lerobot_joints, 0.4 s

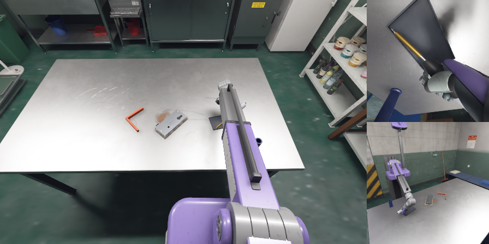R joints 4 73 266 -31 -100 -31, 630 -156 46, -80 -56 -24, 30 -2 -95, 0, tips 36 65 102, 19 31 74, 5 29 74, -8 26 69, -20 27 69. Torso joints 685. Base. Head 1 55. Camera 29 172 894, 57 1 -82, 2 -100 0
{"j1.pos": 4.2, "j2.pos": 72.7, "j3.pos": 265.9, "j4.pos": -30.6, "j5.pos": -99.6, "j6.pos": -30.9, "grip.pos": 0, "thumb_x.pos": 36.3, "thumb_y.pos": 65.4, "thumb_z.pos": 101.7, "index_x.pos": 19.1, "index_y.pos": 31.4, "index_z.pos": 73.6, "middle_x.pos": 5.5, "middle_y.pos": 28.6, "middle_z.pos": 74.3, "ring_x.pos": -8.3, "ring_y.pos": 25.9, "ring_z.pos": 68.6, "little_x.pos": -20.1, "little_y.pos": 27.2, "little_z.pos": 68.7, "t1.pos": 685.0, "forward.pos": 0.0, "left.pos": 0.0, "turn_left.pos": 0.0, "pan.pos": 1.0, "tilt.pos": 55.0}

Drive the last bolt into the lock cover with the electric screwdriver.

{"j1.pos": 5.4, "j2.pos": 72.6, "j3.pos": 263.2, "j4.pos": -28.3, "j5.pos": -101.3, "j6.pos": -27.6, "grip.pos": 0, "thumb_x.pos": 34.3, "thumb_y.pos": 70.4, "thumb_z.pos": 98.8, "index_x.pos": 19.4, "index_y.pos": 30.4, "index_z.pos": 64.5, "middle_x.pos": 5.5, "middle_y.pos": 28.5, "middle_z.pos": 74.2, "ring_x.pos": -8.3, "ring_y.pos": 28.4, "ring_z.pos": 52.0, "little_x.pos": -17.3, "little_y.pos": 27.2, "little_z.pos": 51.8, "t1.pos": 685.1, "forward.pos": 0.0, "left.pos": 0.0, "turn_left.pos": 0.0, "pan.pos": 0.9, "tilt.pos": 55.0}
